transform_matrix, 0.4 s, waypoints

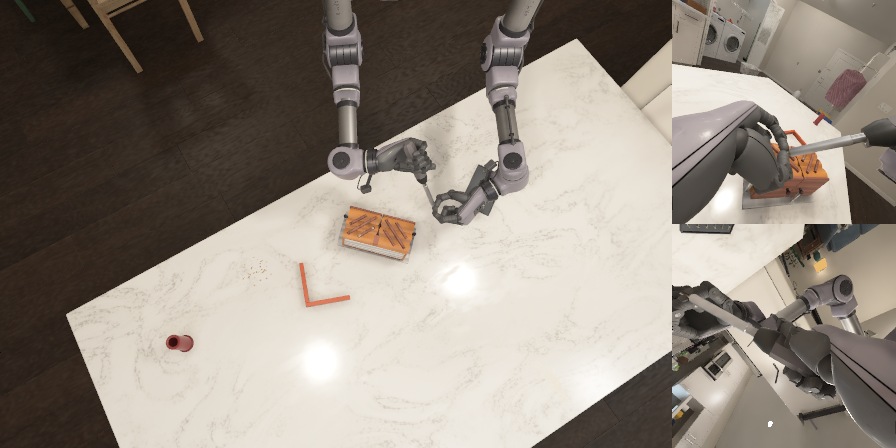R 394 19 360, 61 71 36, -72 68 -12, 0, tips 63 97 78, 20 34 77, 5 29 63, -10 29 60, -27 40 71. L 428 45 201, -20 -90 -40, -98 22 0, 0, tips 16 -41 108, 21 -52 109, 5 -44 66, -12 -42 59, -28 -39 53. Base. Camera 820 -215 1358, -29 0 -96, 2 100 0
right matrix: 0.330 -0.723 0.607 0.394 0.194 0.682 0.706 0.019 -0.924 -0.115 0.365 0.360; gripper: 0.000; thumb: 0.063 0.097 0.078; index: 0.020 0.034 0.077; middle: 0.005 0.029 0.063; ring: -0.010 0.029 0.060; little: -0.027 0.040 0.071
left matrix: -0.089 -0.976 -0.198 0.428 -0.388 0.217 -0.896 0.045 0.917 -0.003 -0.398 0.201; gripper: 0.000; thumb: 0.016 -0.041 0.108; index: 0.021 -0.052 0.109; middle: 0.005 -0.044 0.066; ring: -0.012 -0.042 0.059; little: -0.028 -0.039 0.053
base: 0.000 0.000 0.000

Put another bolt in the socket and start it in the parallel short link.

right matrix: 0.328 -0.725 0.605 0.395 0.197 0.679 0.707 0.019 -0.924 -0.113 0.366 0.361; thumb: 0.065 0.095 0.080; index: 0.021 0.034 0.074; middle: 0.005 0.031 0.059; ring: -0.010 0.030 0.057; little: -0.028 0.040 0.070
left matrix: -0.088 -0.974 -0.210 0.428 -0.394 0.228 -0.890 0.047 0.915 0.005 -0.404 0.197; thumb: 0.017 -0.042 0.108; index: 0.021 -0.050 0.107; middle: 0.005 -0.044 0.067; little: -0.028 -0.038 0.054
